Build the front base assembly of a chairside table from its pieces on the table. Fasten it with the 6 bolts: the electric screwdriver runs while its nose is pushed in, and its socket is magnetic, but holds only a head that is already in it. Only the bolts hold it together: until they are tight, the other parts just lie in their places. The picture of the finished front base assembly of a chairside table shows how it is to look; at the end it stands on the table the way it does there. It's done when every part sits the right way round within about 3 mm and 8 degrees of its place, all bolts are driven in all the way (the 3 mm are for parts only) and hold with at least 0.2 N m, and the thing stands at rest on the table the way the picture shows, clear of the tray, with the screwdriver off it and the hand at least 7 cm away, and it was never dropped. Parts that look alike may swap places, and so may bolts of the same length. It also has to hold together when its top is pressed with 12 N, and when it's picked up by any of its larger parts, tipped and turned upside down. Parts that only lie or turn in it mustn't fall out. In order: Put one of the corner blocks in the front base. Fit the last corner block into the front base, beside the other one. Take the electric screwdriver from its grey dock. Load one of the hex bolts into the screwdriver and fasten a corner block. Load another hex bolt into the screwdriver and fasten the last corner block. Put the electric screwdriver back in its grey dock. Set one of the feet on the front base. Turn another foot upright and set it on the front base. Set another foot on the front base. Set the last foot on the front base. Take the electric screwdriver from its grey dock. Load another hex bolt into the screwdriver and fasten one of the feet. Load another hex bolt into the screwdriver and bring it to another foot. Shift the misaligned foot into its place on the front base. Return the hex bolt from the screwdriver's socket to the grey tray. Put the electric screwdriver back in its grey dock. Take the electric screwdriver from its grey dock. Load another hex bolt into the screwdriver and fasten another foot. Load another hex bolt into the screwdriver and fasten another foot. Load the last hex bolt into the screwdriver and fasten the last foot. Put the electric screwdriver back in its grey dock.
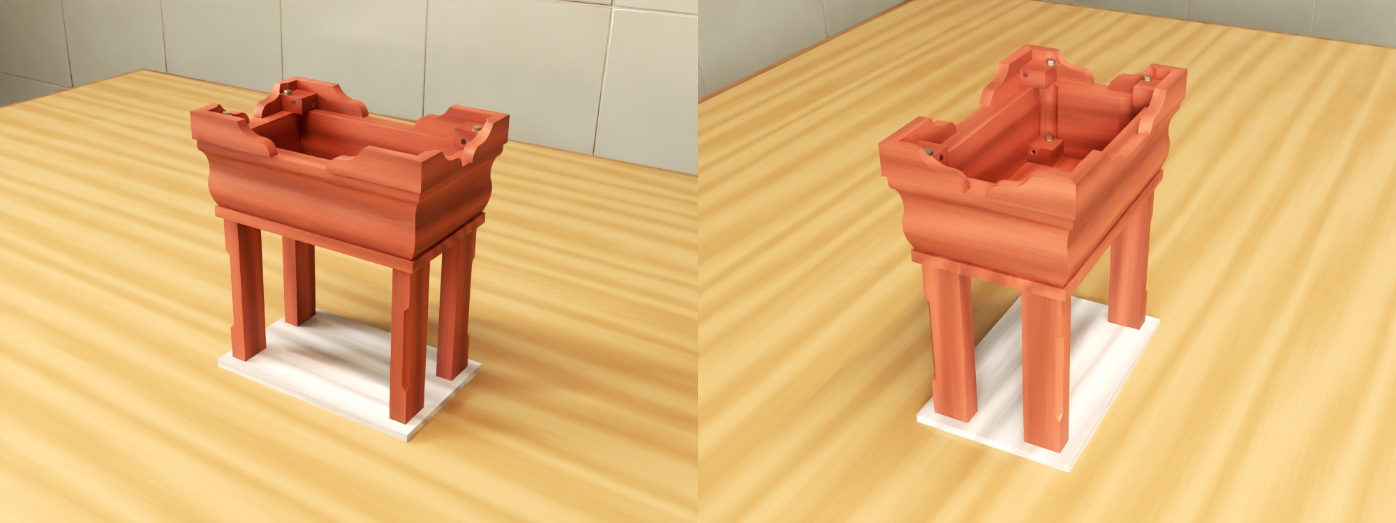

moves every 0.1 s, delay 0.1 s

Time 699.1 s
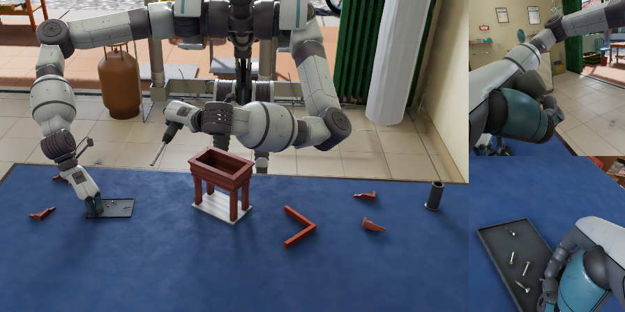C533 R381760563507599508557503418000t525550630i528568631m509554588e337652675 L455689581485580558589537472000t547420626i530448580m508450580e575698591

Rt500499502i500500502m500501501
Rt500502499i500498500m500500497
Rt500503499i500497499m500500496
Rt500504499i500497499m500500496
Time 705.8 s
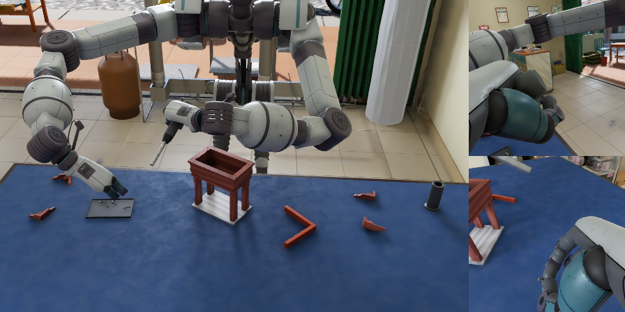C533 R411721540532584544574507433000t525550633i529566635m509556579e353651639 L455689581485580558589537472000t548420625i530448580m507450580e575698591

R517484485508496494500
R518484485508495494500e524500470
R519483485508495494500
R520482483508495495500
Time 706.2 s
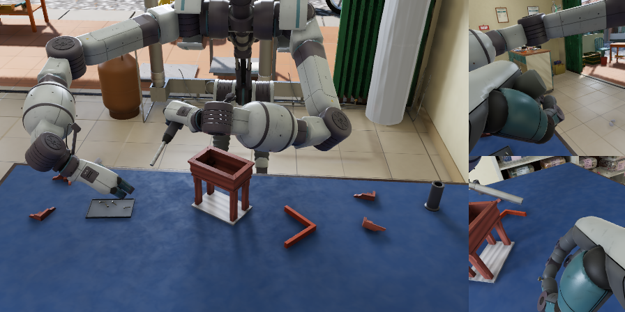C533 R418714534536576555579508439000t525550633i529566635m509556579e362651626 L455689581485580558589537472000t547420625i530448580m507450580e575697591

R521483483508496495500
R521482483507496495500e531510472
R521483484507496495500
R521483485506496496500
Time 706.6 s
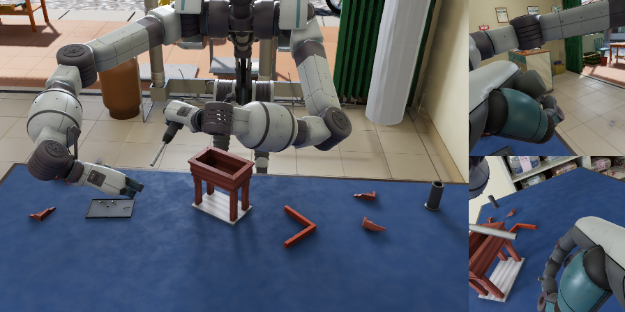C533 R426707528538567564583507444000t525550633i529566635m509556579e374654615 L455689581485580558589537472000t547420625i530448580m507450580e575697591

R518485486505497497500 Lm501499497
R515486488503498498500 Li500496489
R509492493502499499500
R504497498
